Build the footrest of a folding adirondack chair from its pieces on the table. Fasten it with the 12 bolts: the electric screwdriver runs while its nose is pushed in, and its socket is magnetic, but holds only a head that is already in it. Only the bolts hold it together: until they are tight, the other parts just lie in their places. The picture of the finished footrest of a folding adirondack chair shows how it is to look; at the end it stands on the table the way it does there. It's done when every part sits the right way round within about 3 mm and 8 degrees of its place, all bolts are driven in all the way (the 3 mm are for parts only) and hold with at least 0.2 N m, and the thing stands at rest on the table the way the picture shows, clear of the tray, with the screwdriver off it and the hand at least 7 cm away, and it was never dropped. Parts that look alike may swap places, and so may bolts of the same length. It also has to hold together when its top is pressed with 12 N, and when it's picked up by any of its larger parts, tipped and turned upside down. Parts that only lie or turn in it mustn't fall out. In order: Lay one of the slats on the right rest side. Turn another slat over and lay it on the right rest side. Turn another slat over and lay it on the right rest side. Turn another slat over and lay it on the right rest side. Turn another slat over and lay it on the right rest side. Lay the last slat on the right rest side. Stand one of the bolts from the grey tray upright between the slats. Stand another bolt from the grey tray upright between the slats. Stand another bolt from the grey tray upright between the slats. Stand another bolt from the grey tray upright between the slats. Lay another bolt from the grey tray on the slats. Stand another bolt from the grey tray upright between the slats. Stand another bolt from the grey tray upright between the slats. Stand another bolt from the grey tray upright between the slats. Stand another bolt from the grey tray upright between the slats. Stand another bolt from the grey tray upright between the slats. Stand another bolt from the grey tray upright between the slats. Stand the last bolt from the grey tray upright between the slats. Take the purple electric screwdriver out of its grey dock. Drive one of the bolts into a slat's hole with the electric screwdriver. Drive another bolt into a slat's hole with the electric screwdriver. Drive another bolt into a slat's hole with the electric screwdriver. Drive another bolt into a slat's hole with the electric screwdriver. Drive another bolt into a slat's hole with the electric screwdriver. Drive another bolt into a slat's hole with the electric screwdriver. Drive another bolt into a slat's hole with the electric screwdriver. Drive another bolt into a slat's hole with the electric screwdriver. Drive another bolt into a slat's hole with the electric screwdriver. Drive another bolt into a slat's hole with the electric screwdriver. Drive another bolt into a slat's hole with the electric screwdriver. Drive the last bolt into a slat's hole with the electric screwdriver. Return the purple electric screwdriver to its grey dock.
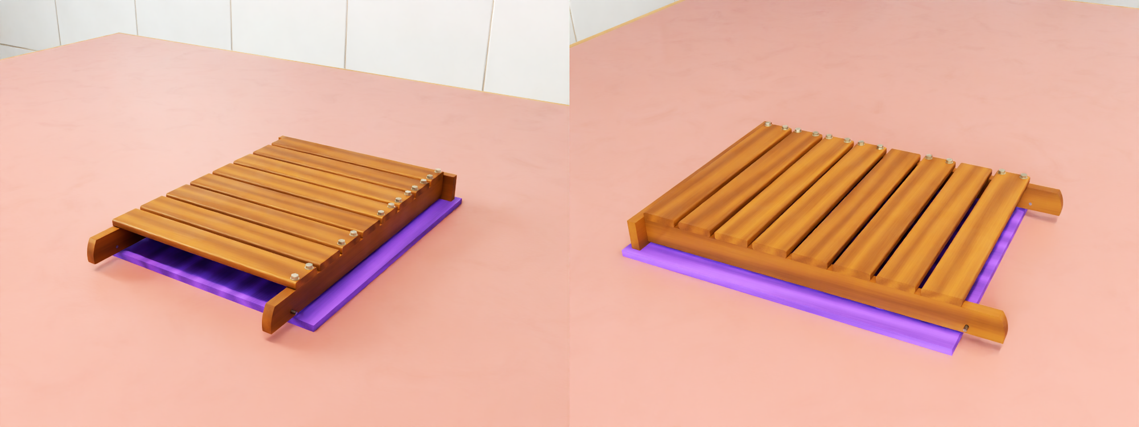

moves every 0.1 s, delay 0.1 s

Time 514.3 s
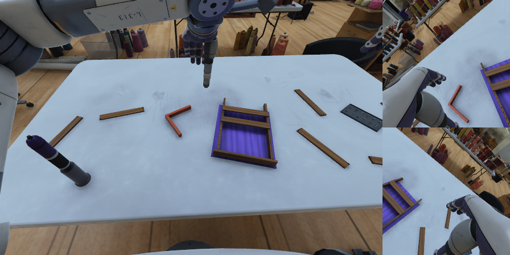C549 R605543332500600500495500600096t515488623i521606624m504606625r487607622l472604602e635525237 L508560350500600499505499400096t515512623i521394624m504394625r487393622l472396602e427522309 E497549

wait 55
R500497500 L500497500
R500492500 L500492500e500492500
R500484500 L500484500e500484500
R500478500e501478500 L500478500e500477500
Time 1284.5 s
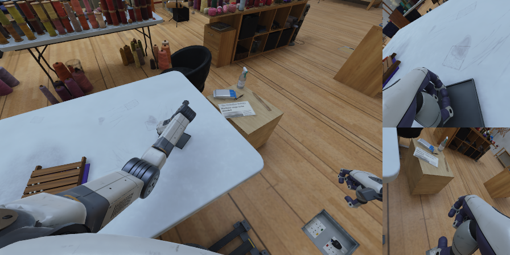C549 R628641297500600500521500598027t516518607i516576607m506544575r490540566l479539559e619601191 L466671380497600500598503482000t518459605i519446607m507456563r490458556l478458551e460619299 E512549

L500499500
hold
Li501505497
hold
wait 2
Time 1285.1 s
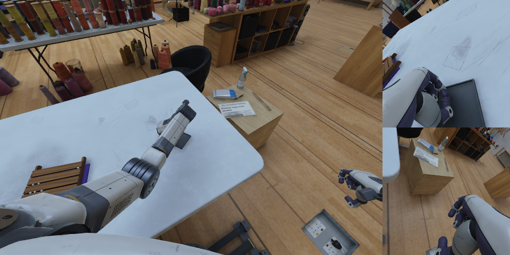C549 R628641297500600500521500598027t516518607i516576607m506544575r490540566l479539559e619601191 L466671380497600500598503482000t518459606i519446607m507455562r490457556l478458551e460619299 E512549

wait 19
L500495500
L500487500
L496480497500501500500i501506496
L490476492499503500500
L480477483498506502500
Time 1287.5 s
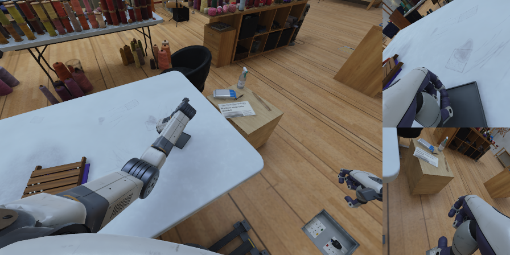C549 R628641297500600500521500598027t516518607i516576607m506544575r490540566l479539559e619601191 L466666380497600500598503481000t518459606i519446607m507455562r490457556l478458551e459619298 E512549

L468481474497509503500
L460486466496511503500e455523471
L456487464495512503500
L457487465495512504500
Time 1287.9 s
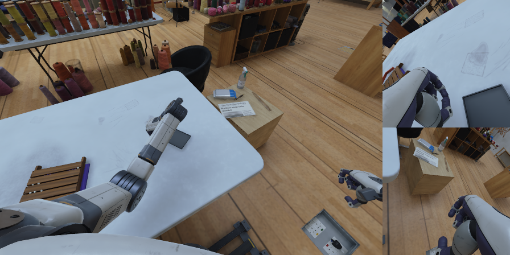C549 R628641297500600500521500598027t516518607i516576607m506544575r490540566l479539559e619601191 L455658371494600498595505471000t518459606i519446607m507455562r490457556l478458551e447627290 E512549

L457488466495513504500
L458489466495513504500
L458490465495512503500
L458491464496512503500e451498465
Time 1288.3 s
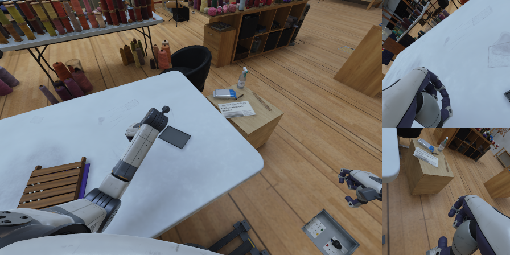C549 R628641297500600500521500598027t516518607i516576607m506544575r490540566l479539559e619601191 L436653355488599492587507452000t518459606i519446607m507455562r490457556l478458551e424631274 E512549

L457493464496512503500
L457494464495512504500
L456496464495512504500
L456498464496512504500
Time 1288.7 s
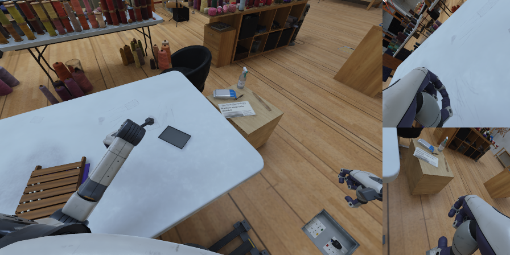C549 R628641297500600500521500598027t516518607i516576607m506544575r490540566l479539559e619601191 L419650341482598489578508438000t518459606i519446607m507455562r490457556l478458551e406628259 E512549

L455500463496512503500
L456501463495512503500e457470448
L456502463495512503500
L457503463496513504500
